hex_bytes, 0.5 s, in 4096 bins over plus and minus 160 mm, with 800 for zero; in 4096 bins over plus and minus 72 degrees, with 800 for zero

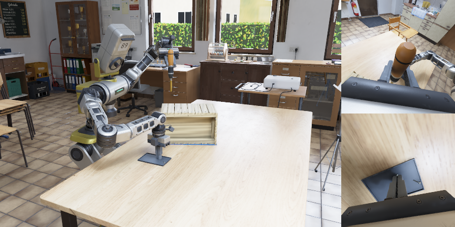R -64 646 1359, -1 100 0, 81 1 -58, 2. L 1 199 1564, 14 51 -85, -99 0 -16, 30. Base. Camera 662, 0 29 96, 100 0 0

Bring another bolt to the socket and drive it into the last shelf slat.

99075652083D9C07C2FFF800800800800800800FEF800800800
